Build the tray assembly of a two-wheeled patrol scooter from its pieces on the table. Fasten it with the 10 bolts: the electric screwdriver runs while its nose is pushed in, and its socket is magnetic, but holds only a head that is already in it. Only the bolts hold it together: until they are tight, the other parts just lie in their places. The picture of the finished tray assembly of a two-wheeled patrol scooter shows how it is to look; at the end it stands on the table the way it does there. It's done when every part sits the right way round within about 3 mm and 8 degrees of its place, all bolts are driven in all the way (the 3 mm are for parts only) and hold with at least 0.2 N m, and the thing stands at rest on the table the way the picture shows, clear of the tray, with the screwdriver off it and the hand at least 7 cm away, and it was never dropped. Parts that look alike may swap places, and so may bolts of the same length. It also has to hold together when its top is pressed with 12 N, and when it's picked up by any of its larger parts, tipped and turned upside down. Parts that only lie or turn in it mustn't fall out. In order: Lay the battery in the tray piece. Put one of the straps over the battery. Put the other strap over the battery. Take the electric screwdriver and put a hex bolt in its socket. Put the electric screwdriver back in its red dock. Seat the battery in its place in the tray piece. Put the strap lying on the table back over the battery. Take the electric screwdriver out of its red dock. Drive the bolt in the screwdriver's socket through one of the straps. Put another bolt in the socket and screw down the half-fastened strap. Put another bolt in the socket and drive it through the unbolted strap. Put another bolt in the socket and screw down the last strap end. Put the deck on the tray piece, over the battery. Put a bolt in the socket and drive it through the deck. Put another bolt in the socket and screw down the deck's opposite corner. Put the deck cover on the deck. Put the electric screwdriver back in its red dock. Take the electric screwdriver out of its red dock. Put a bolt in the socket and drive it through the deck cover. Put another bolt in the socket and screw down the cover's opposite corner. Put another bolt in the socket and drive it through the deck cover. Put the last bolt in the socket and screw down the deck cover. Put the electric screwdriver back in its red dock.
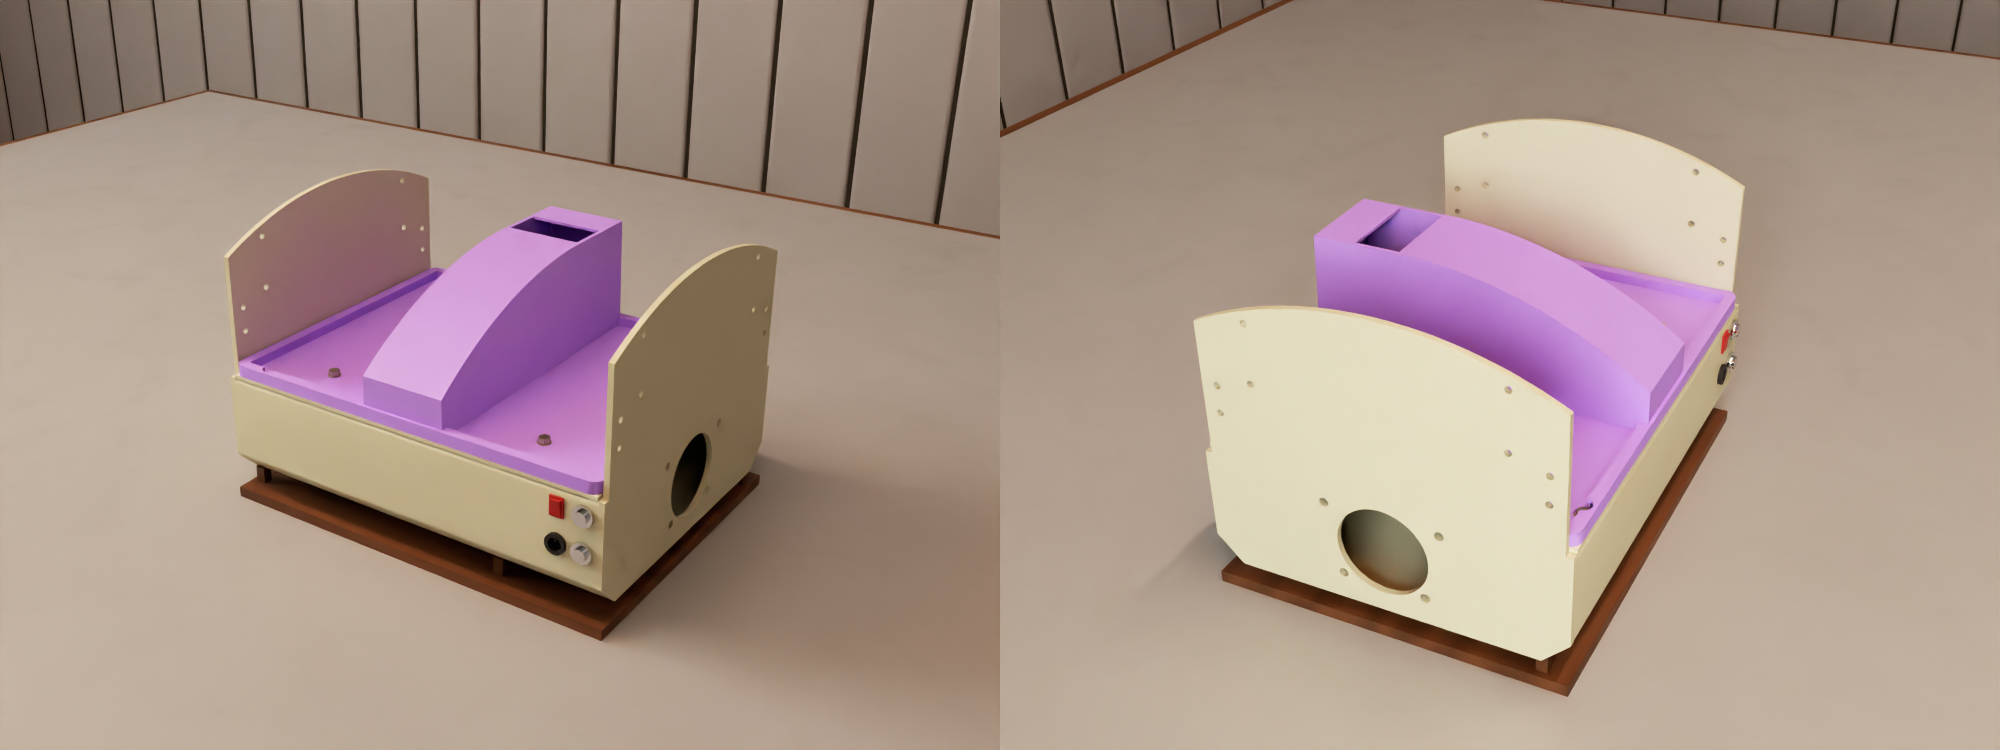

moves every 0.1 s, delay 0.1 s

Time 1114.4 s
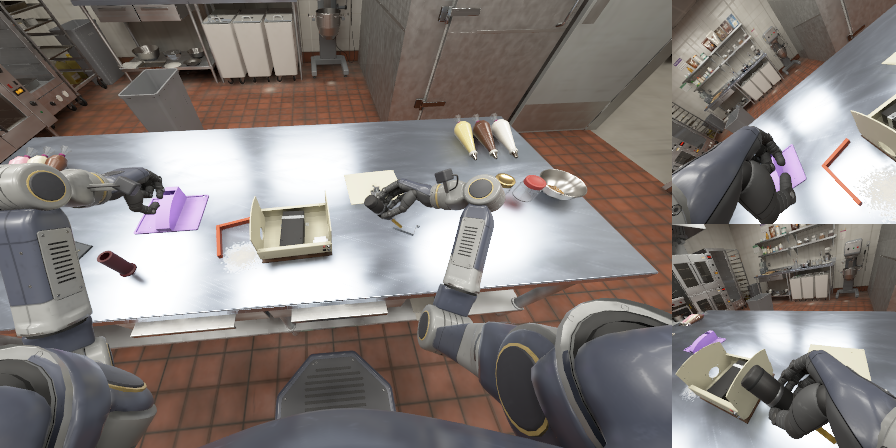C554 R530619350425565488484500599029t516523624i522568625m505568625r488566622l473564609e557632270 L393606339499599514508514401003t518466606i518440608m506456574r490460566l479461560e395613252

R481482506499521513500
R481481506500521513500
R481480507502521513500
R480481507503520513500
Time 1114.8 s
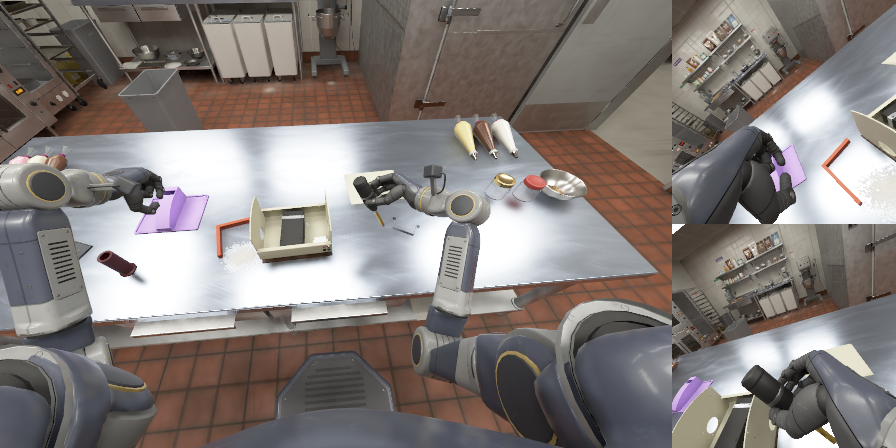C554 R521610355414549515517500599029t516523624i522568625m505568625r488566622l473564609e553635260 L393606339499599514508514401003t518466606i518440608m506456574r490460566l479461560e395613252

R480482507503520513500
R480483506504521513500i498483495
R480482505506521512500
R481482504506520511500
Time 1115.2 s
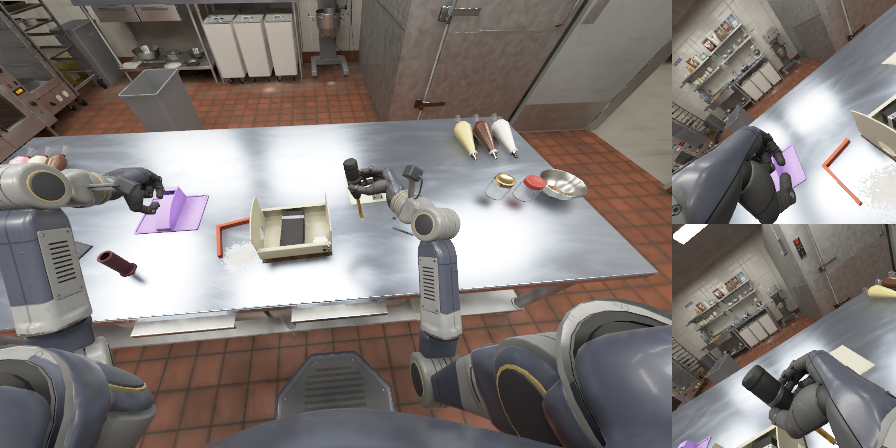C554 R512603359416531544547500588029t516524624i520568625m505568625r488565622l473564609e552636251 L393606339499599514508514401003t518466606i518440608m506456574r490460566l479461560e395613252

R481484504507519511500
R482486504507518510500
R482487505507517509500
R482485507508517508500
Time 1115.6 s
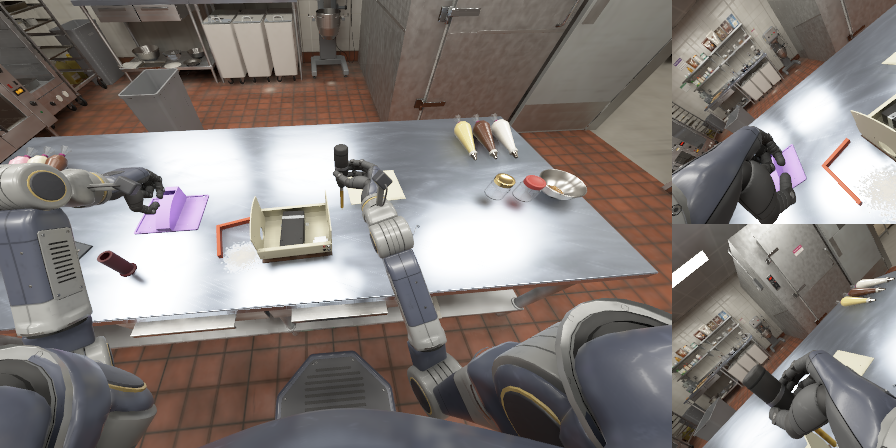C554 R503596362428513568569500572029t516524624i519568625m505568625r488565622l473564609e550636252 L393606339499599514508514401003t518466606i518440608m506456574r490460566l479461560e395613252

R484485506508516507500
R487487505507514506500
R492491503505509504500i501483495
R498495500
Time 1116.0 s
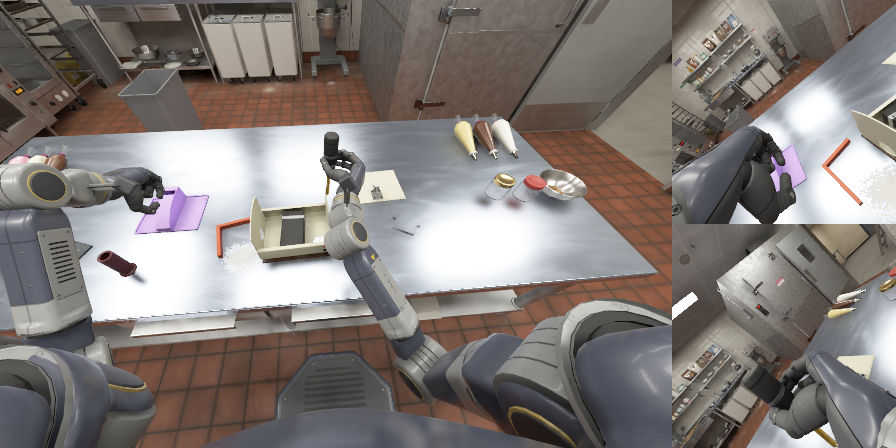C554 R497590365442501582582500558029t516524624i520568625m505568625r488565622l473564609e545635258 L393606339499599514508514401003t518466606i518440608m506456574r490460566l479461560e396613252

hold
hold
hold
hold
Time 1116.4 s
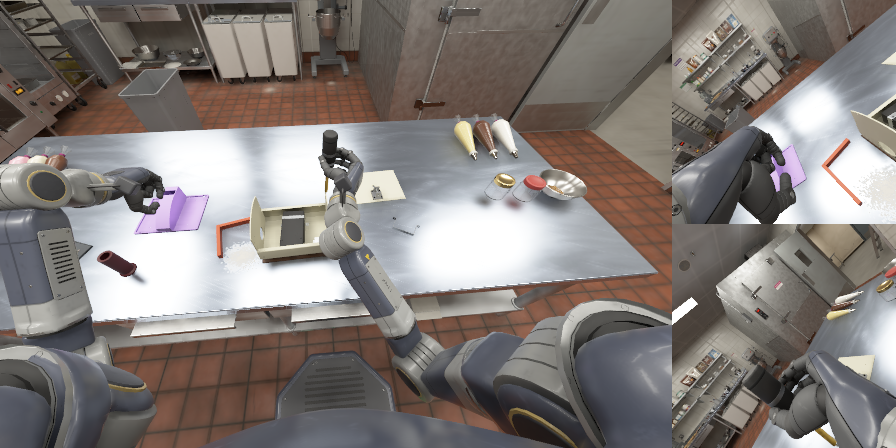C554 R497590365443500582582500557029t516524624i521568625m505568625r488565622l473564609e545635258 L393606339499599514508514401003t518466606i518440608m506456574r490460566l479461560e395613252

Rr500496499
hold
hold
hold
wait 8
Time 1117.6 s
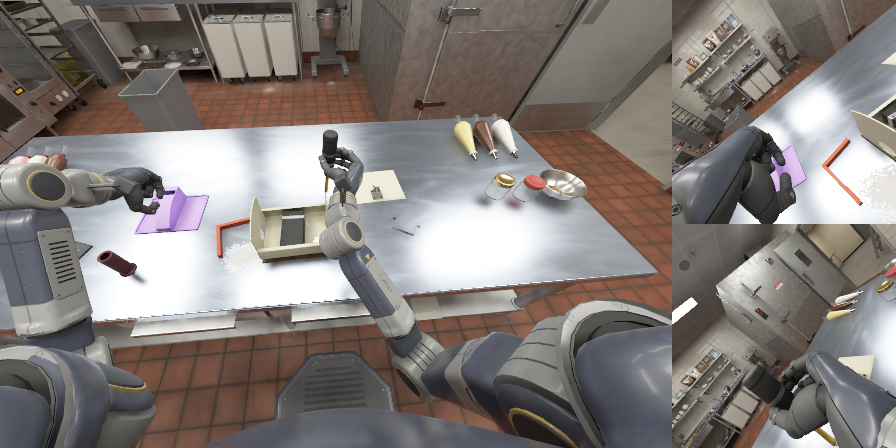C554 R497590365443500582582500557029t516524624i521568625m505568625r488565622l473564609e545635258 L393606339499599514508514401003t518466606i518440608m506456574r490460566l479461560e395613252

hold
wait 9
Rt503530490
hold
Rm499491497
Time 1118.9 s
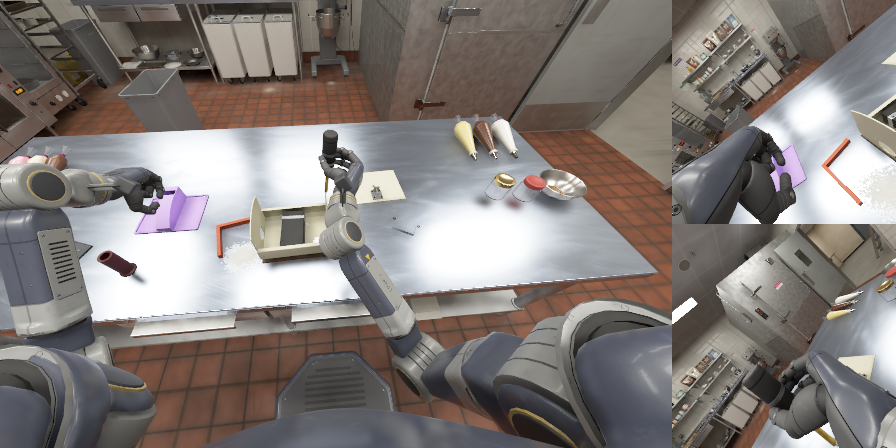C554 R497590365443500582582500557029t516524624i521568626m505568625r488565622l473564609e545635258 L393606339499599514508514401003t518466606i518440608m506456574r490460566l479461560e395613252

hold
hold
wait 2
Rm501491497
hold
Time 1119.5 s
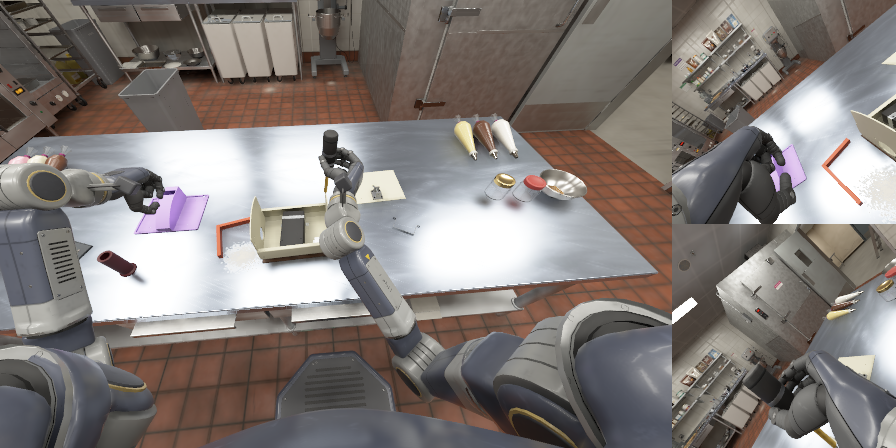C554 R497590365443500582582500557029t516524624i521568626m504568625r487565622l473564609e545635258 L393606339499599514508514401003t518466606i518440608m506456574r490460566l479461560e395613252

Rt502530490
hold
hold
hold
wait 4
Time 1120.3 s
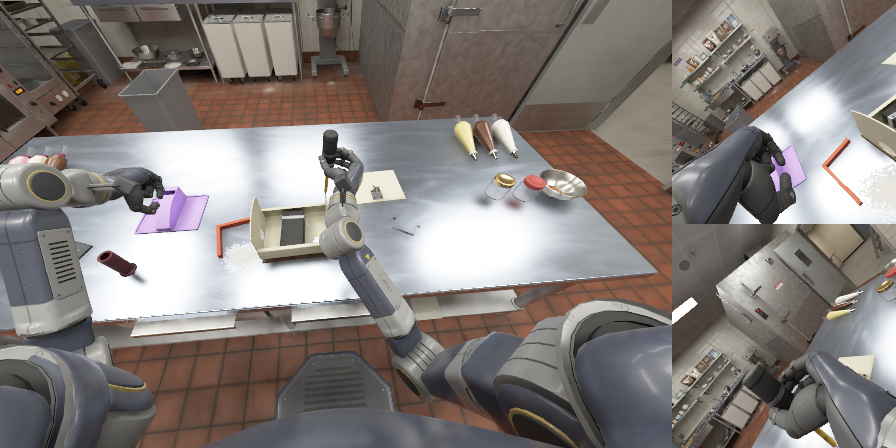C554 R497590365443500582582500557029t516524624i521568626m504568625r487565622l473564609e545635258 L393606339499599514508514401003t518466606i518440608m506456574r490460566l479461560e395613252

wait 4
Rt501530490
B500501502
B502506511
R500498499501501500500 B506513527
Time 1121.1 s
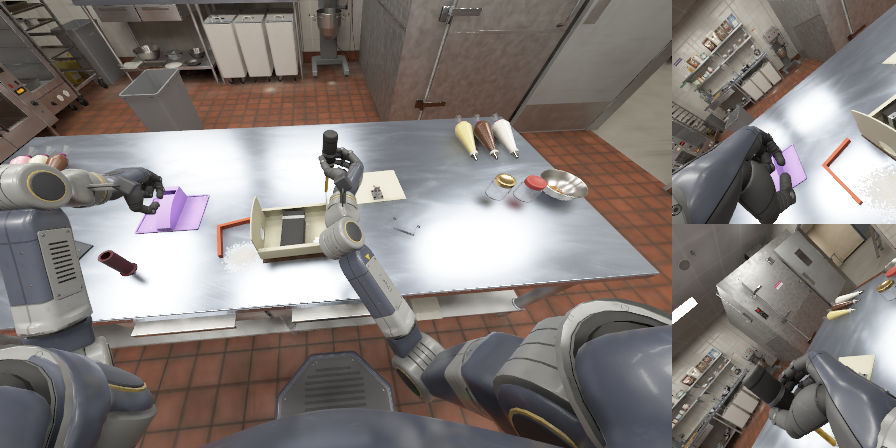C554 R497590365443500582582500557029t515524624i521568626m504568625r487565622l473564609e543635258 L393605339499599514508514401003t518466606i518440608m506456574r490460566l479461560e394613252

B509521542
R495499500500500500500 B511528554
B512533562
B512535566
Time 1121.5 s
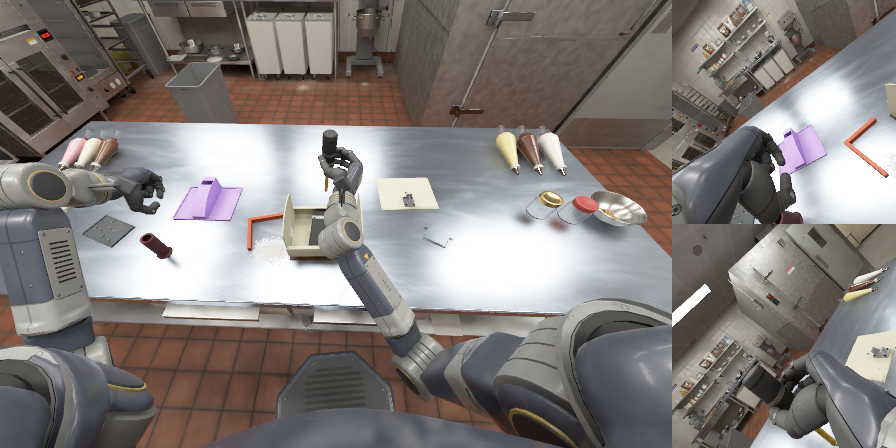C554 R497590365443500582582500557029t515524624i521568625m504568625r487565622l473564609e544635258 L393606339499599513508514401003t518466606i518440608m506456574r490460566l479461560e395612251

B512534566
B511530560
B509525550
B507519537
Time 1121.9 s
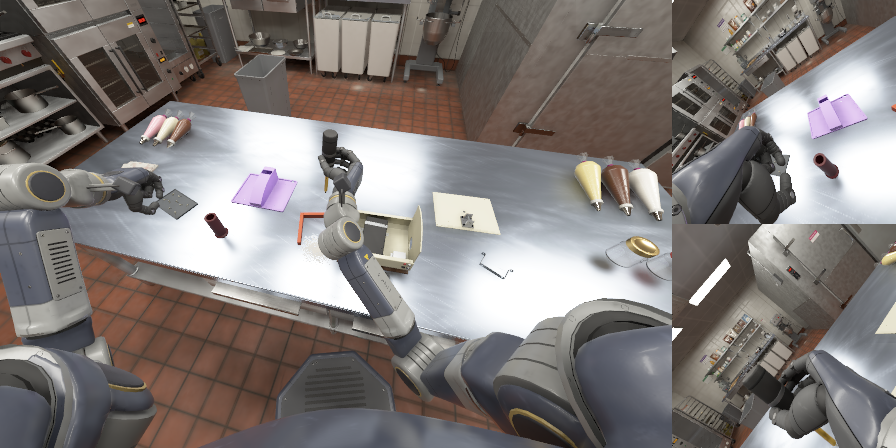C554 R498590365443500582582500557029t515524624i521568625m504568625r487565622l473564609e546635258 L394606339499599514508514401003t518466606i518440608m506456574r490460566l479461560e396613251

B505511522
B503505510
B504505513
B509510527
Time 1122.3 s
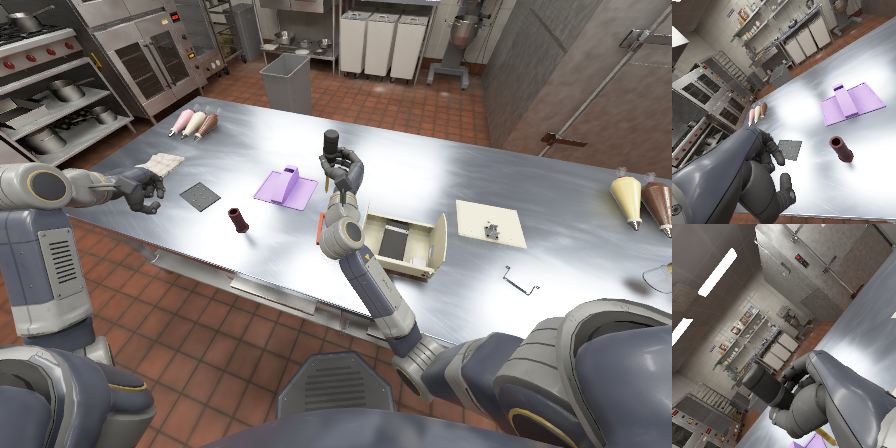C554 R498590366443500582582500557029t515524624i521568625m504568625r487565622l473564609e544635258 L393605339499599514508514401003t518466606i518440608m506456574r490460566l479461560e395613252

Rt502530490 B515516542
B520521554
B523525562
R499499499 B523527566
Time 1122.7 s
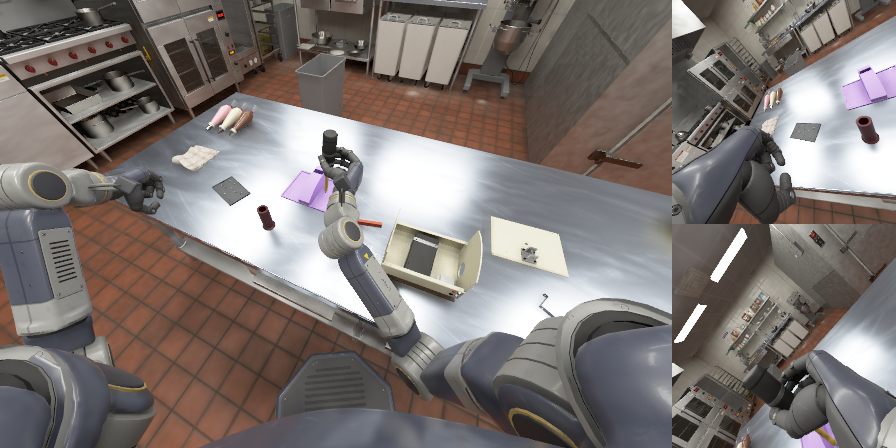C554 R497590366443500582582500557029t515524624i521568625m504568625r487565622l473564609e544635258 L393606340499599513508514401003t518466606i518440608m506456574r490460566l479461560e395612252

B522526566
B521524561
B518520552
B514515539
